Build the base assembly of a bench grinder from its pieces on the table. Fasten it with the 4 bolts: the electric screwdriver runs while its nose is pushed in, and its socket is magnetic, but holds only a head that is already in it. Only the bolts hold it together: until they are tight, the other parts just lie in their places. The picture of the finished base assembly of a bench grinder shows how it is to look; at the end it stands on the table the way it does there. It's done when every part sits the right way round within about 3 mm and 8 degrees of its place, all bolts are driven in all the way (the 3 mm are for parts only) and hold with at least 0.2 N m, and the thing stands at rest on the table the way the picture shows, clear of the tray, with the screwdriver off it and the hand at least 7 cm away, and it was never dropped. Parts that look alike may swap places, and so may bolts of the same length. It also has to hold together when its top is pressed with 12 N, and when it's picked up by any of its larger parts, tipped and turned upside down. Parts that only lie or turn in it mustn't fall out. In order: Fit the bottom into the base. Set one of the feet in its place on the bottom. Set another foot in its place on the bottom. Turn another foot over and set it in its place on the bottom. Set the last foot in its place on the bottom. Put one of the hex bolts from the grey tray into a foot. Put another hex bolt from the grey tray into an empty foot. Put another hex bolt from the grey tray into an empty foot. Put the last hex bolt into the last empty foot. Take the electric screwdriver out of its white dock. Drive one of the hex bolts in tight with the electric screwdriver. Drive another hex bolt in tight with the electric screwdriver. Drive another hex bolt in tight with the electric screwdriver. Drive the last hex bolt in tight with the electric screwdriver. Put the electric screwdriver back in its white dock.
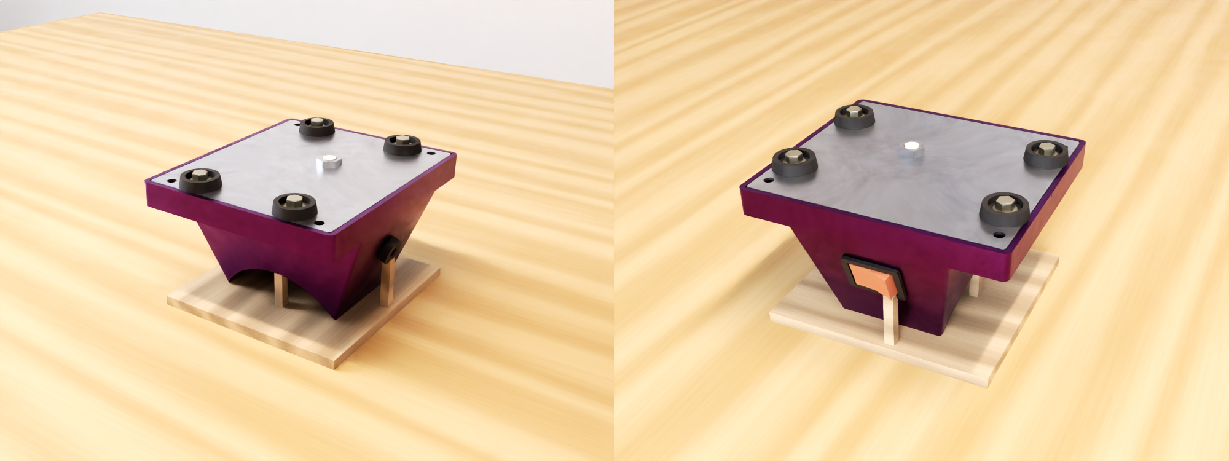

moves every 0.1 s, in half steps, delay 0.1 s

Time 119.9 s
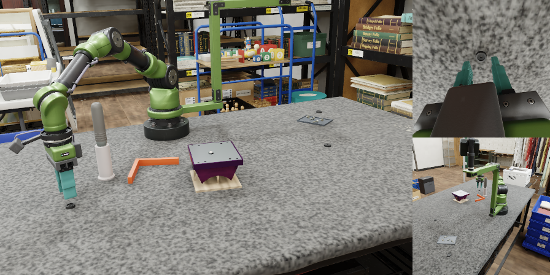C519 R410606460500600500556500417037e427524532

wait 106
R500500500500500500497
R500510500
R500522500
R500532500
R498532501
R498526501
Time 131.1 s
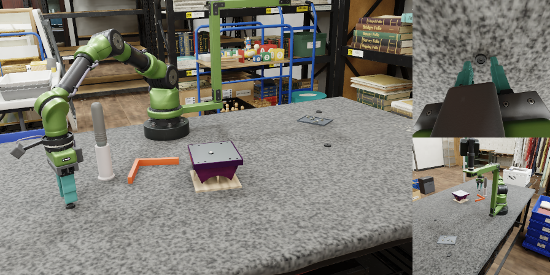C519 R410610460500600501556500417034e427526531

R500520500
R501512502
R500508500500500500497
hold
R500502500500500500497
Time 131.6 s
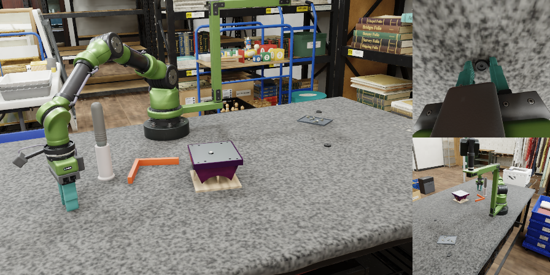C519 R410615460500600500556500417031e427528530

hold
R500500500500500500497
hold
R500500500500500500497
hold
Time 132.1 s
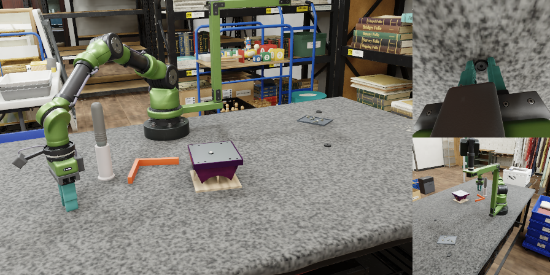C519 R410615460500600500556500417025e427528530

R500500500500500500497
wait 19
R500498500
R500490500
R500478500
R508460503
R518446509
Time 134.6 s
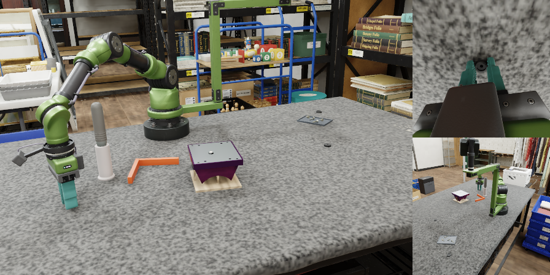C519 R410613460500600501556500417023e427527530

R540438519
R559438527
R572442535
R577446537
R581450539
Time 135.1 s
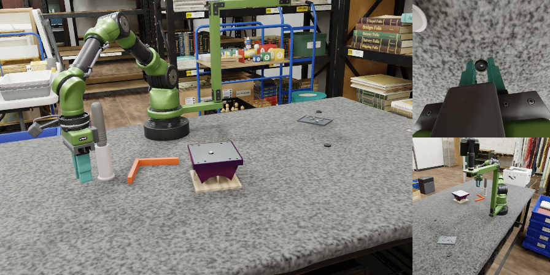C519 R422597466500600500556500417023e433512538

R583456540
R586466541
R588474540
R589482542
R589488544
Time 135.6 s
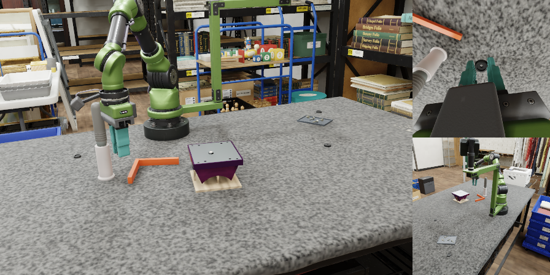C519 R444587477500600500556500417023e443499549

R589494544
R591498543
R591500543
R592502545
R589504544
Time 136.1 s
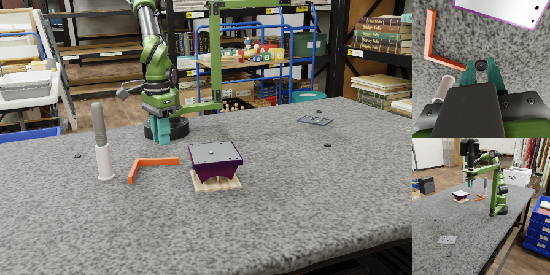C519 R469585488500600500556500417023e452493556

R589504544
R591504543
R591504543
R581504541
R570504536
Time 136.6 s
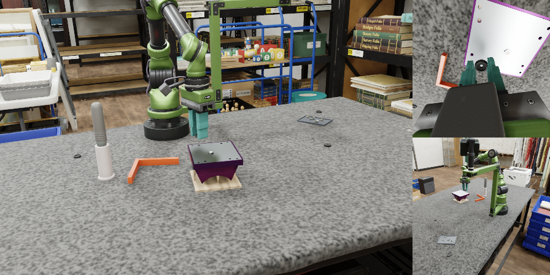C519 R493586500500600500556500417023e460491560

R552504526
R536502516
R519500508
hold
R500500500
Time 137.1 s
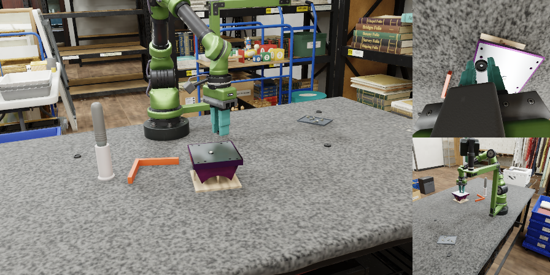C519 R506587506500600500556500417023e464491560

hold
Re506498504
hold
hold
hold
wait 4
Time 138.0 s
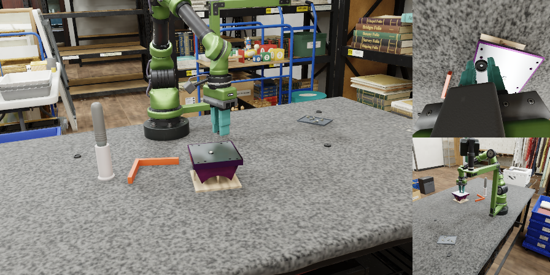C519 R506587506500600500556500417023e465491560

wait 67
R500504500
R500510500
R500520500
R500528500
R500526500
R500520500
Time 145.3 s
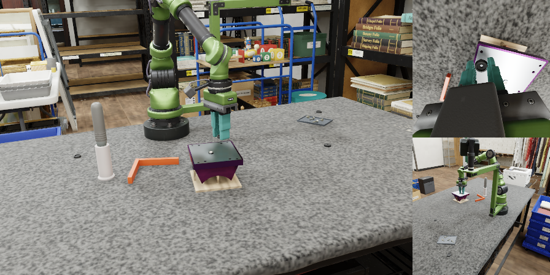C519 R506591506500600500556500417023e465492558

R500514500
R500508500
R500504500
hold
hold
